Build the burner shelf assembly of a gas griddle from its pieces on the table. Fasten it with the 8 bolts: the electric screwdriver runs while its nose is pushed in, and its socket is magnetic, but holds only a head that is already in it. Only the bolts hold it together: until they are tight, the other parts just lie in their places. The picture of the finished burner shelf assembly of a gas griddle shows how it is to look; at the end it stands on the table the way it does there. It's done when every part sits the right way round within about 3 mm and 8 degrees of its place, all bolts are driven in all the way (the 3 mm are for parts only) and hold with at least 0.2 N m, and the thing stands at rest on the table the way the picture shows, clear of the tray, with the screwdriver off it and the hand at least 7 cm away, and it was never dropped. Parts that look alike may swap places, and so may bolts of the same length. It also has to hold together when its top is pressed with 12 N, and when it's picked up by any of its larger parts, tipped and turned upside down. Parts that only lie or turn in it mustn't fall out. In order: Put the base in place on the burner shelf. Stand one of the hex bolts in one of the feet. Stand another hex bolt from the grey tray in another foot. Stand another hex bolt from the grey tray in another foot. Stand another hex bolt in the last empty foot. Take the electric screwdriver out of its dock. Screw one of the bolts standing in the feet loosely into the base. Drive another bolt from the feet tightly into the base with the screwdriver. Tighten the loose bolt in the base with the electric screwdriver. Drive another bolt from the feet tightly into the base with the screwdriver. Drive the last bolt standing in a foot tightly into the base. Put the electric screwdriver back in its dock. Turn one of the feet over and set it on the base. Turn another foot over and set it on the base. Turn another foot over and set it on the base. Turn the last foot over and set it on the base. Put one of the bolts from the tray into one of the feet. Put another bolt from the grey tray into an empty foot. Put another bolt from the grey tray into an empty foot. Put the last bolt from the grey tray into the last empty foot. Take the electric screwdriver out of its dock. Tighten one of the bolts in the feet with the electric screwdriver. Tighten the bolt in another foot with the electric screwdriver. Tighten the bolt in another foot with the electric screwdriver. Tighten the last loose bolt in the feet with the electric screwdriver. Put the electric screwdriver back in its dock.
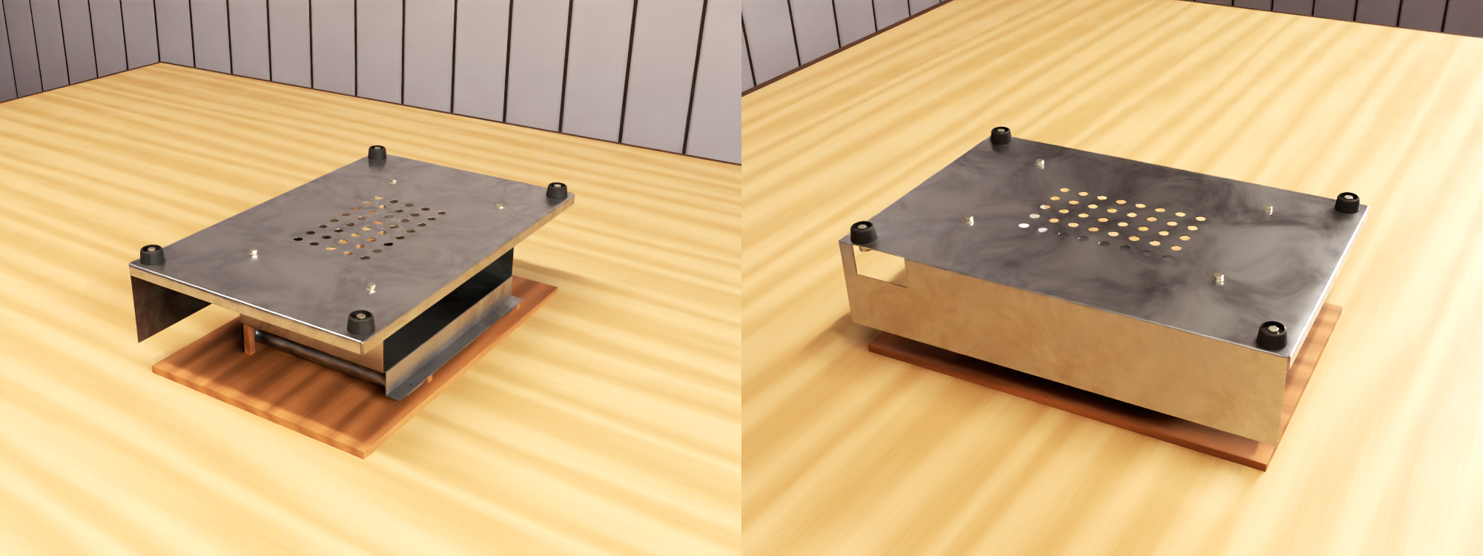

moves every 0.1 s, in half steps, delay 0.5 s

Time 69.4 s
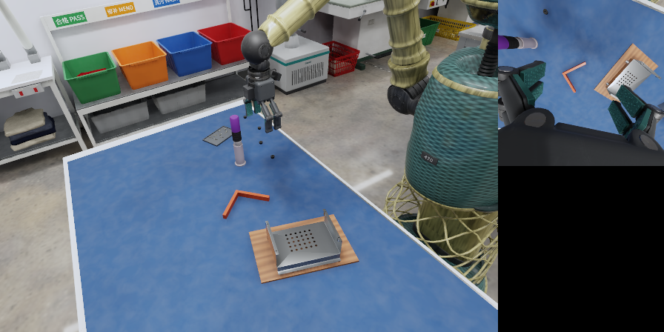C538 R498627472500600500547500412112e596523524

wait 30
R500498500
R500492500
R500484500e500484500
R502476500e498472498
R502468498e498464498
R502462498e500460500
R500452500e500452500
R500446500e500446500
R500442500e498440500
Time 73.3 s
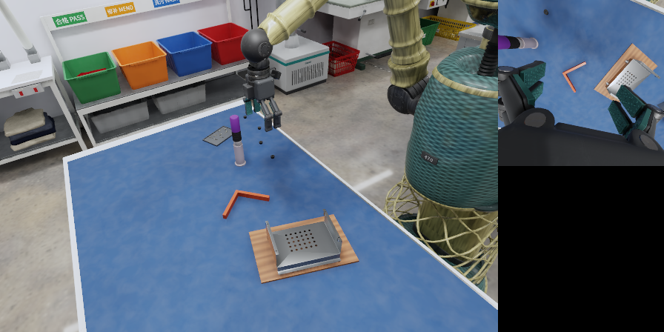C538 R498626472500600500547500412112e597522524

R500436500e498430500
R502432500e496420498
R502430500e492408497
R500426500e487396495
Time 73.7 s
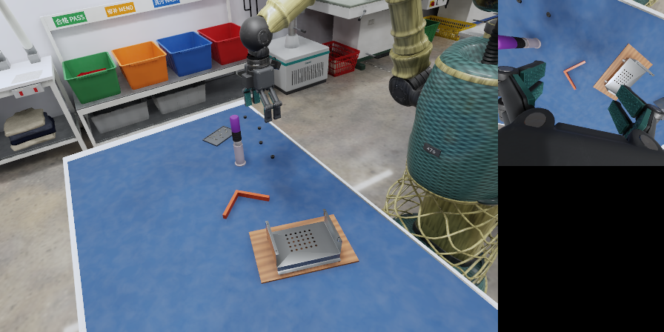C538 R498617472500600500547500412112e597513524

R500424500e483384496
R502426500e479372494
R502426498e477360492
R500426498e473350491
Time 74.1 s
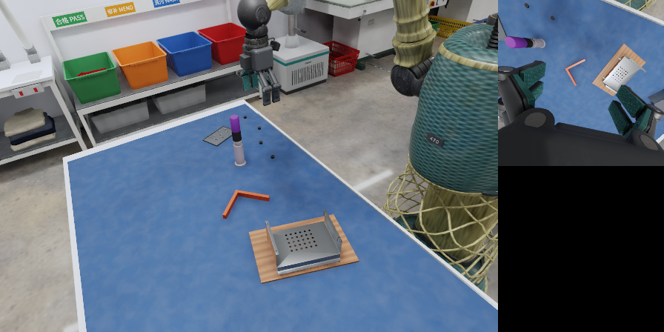C538 R498603472500600500547500412112e598503524

R500428500e469342491
R502434500e467334491
R502440500e463330490
R500442500e461326488
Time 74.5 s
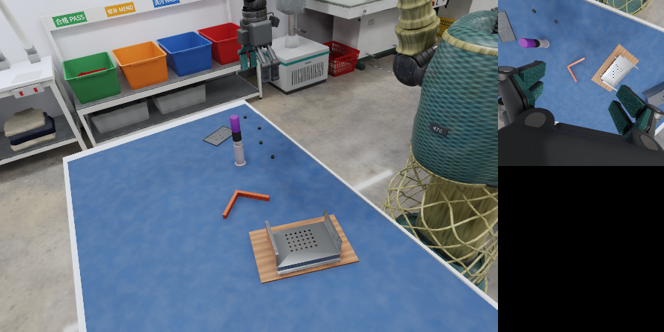C538 R498587472500600500547500412112e600492525

R500450500e459328488
R500456498e459330488
R502466498e459338488
R502472500e459346488
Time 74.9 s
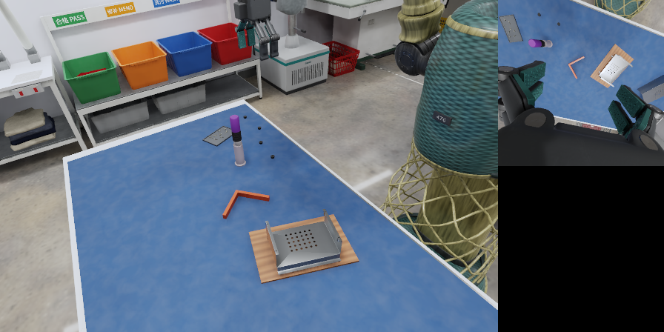C538 R498569472500600500547500412112e602479525

R500480500e461360490
R500488500e463376490
Re467396489
Re471414493
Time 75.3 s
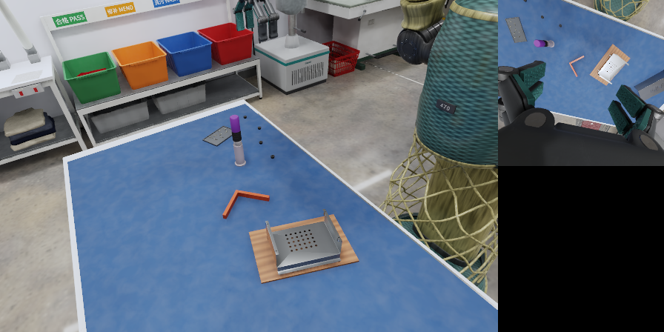C538 R498560472500600500547500412112e602471525

Re475432494
Re482450496
Re490468497
hold
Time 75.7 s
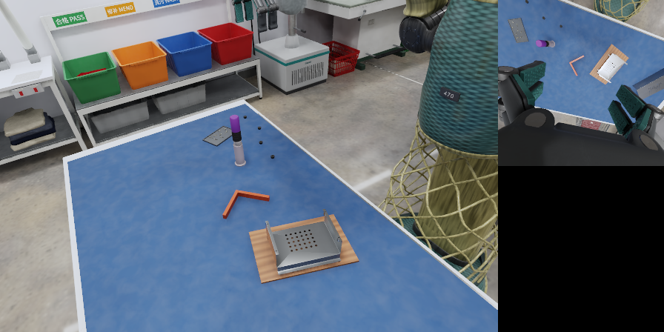C538 R498555472500600500547500412112e600462525

hold
B500500502
R501496492500498500500 B500500508
R504498476500496500500 B500500517
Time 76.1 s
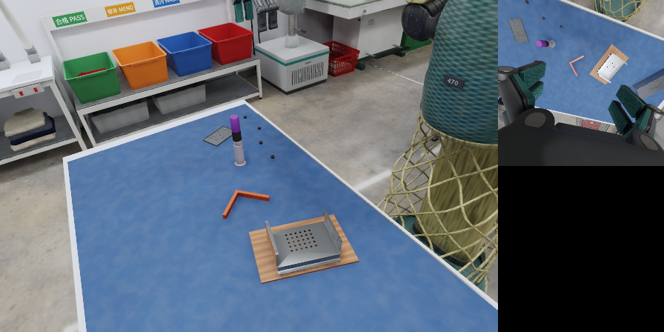C538 R498555472500600500547500412112e597453524

R506500459500494500500 B500500526
R509500451500494500500 B500500535
R513500450500492500500 B500500543
R513498452500492500500 B500500550
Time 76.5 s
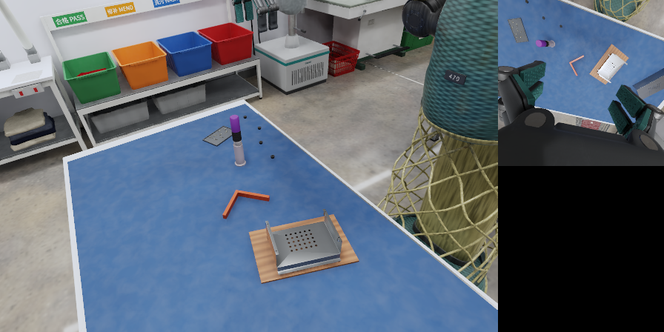C538 R499555471500600500548500412112e596451523

R516498456500494500500 B500500557
R516498458500494500500 B500500563
R518500462500494500500 B500500569
R519500468500494500500 B500500574
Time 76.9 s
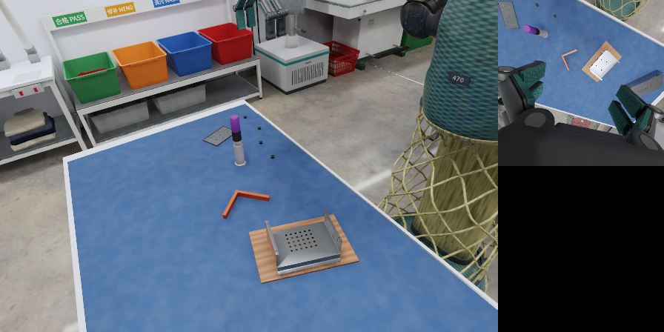C538 R503556447500600500559500419112e593452510

R518498474 B500500577
R514498481500496500500 B500500579
R513498489 B500500580
R511500493498498500500 B500500582
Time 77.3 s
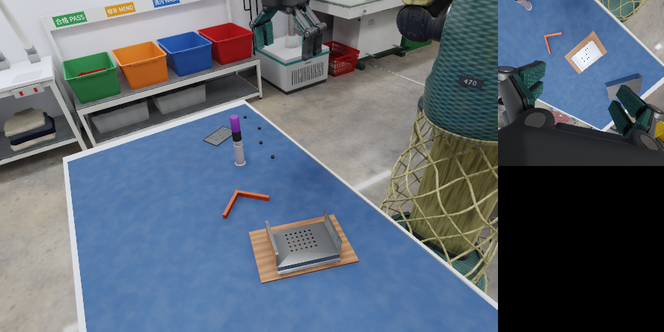C538 R519555407501600500576500435112e593453488

R508498495 B500500581
R502498500 B500500578
R496498504 B500500577
R491500507500502500500 B500500573
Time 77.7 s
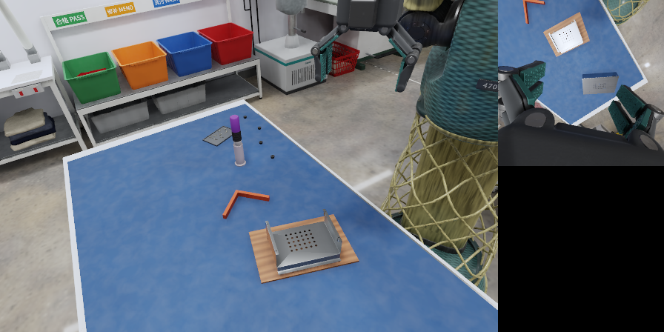C538 R544555371500600501589500455112e596454470

R485500510 B500500568
R479498512500504500500 B500500562
R475498512 B500500556
R471498515500504500500 B500500550
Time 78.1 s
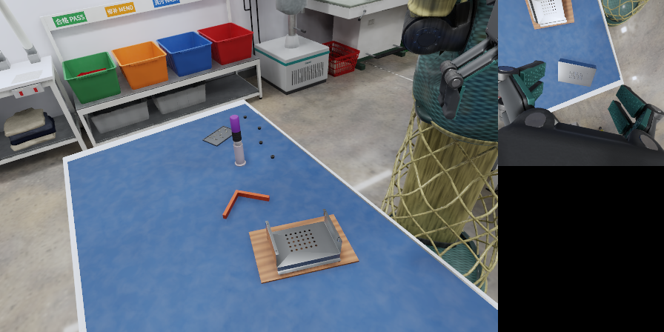C538 R580555341500600500598500479112e605454450

R465500513500506500500 B500500542
R461500514500508500500 B500500534
R457500514500508500500 B500500525
R455498516500508500500 B500500516
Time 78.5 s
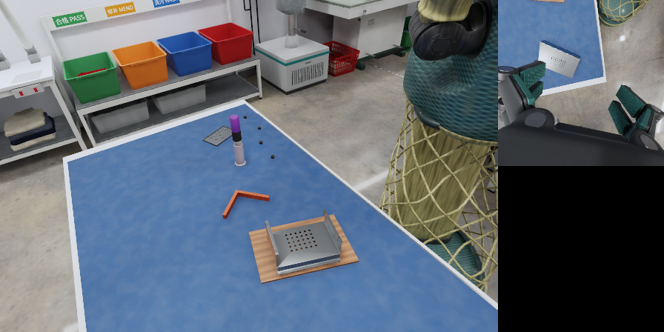C538 R611555325500600501600500498112e615453436

R453498517498508500500 B500500507
R453498515498506500500
R461500514500506500500
R477500508
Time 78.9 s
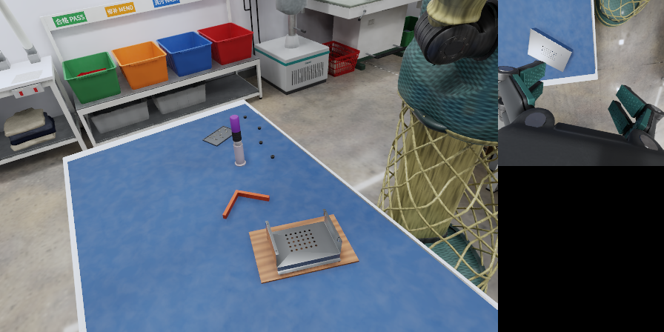C538 R627555319500600501600500507112e620453430

R490500503
R496498502
hold
R500498500
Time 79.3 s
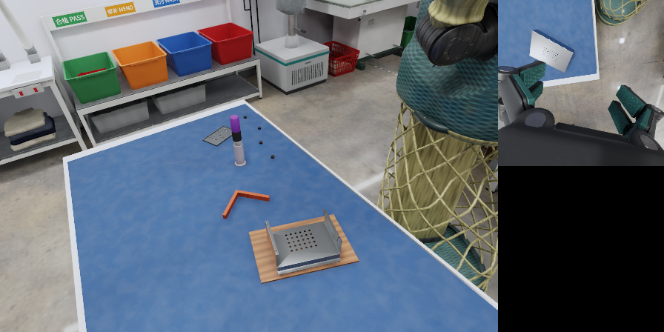C538 R622555321500600500600500505112e618451432

hold
hold
hold
hold
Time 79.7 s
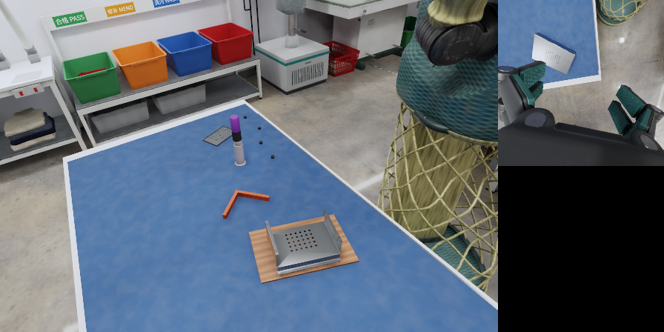C538 R618555322500600500600500503112e616451433

hold
hold
hold
hold
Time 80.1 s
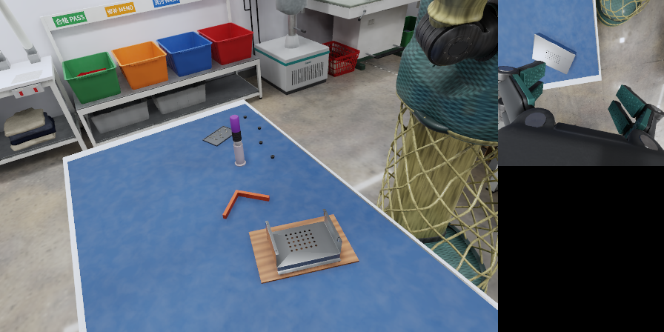C538 R618555322500600500600500503112e616451433

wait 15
R500508500
R502528496502500502500
R503552490510500503460
R506578481523500506460
R506590477533498511460
R506592475544498514460
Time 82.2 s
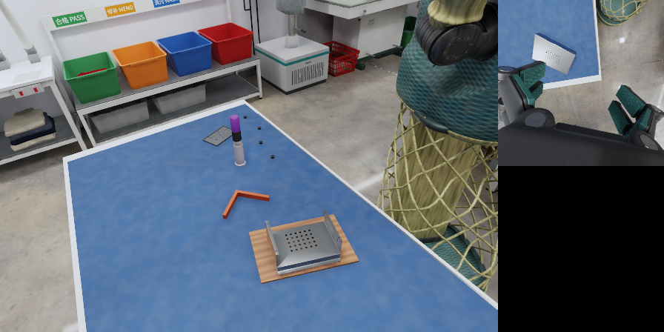C538 R618555322500600500600500503112e616451433

R506586477552498517460
R506584479554498517477
R506584479552498519500
R506590479548498519500
